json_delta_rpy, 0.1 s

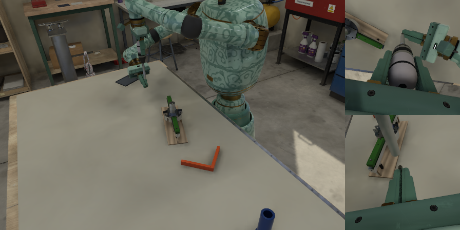R 522 -50 121, 0 87 -49, 100 -1 0, 2. L 524 -38 311, -2 0 -100, -5 -100 0, 36. Base. Camera 908 1126 779, -34 -75 -57, -90 44 -5

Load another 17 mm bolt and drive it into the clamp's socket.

{"right": {"position": {"x": 0.4, "y": -0.1, "z": 7.4}, "grip": 0.00}, "left": {"position": {"x": 0.0, "y": 0.1, "z": -0.3}, "grip": 0.01}}
